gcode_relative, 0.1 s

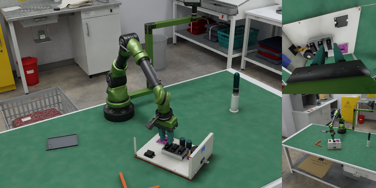R 444 32 92, -6 12 -99, -90 -44 0, 30. Camera 1417 -569 905, -79 40 -46, 47 88 -4

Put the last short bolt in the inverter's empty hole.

G91 G1 X-1.7 Y3.1 Z-0.7 A-1.6 B-0.8 C-0.3 S36.2
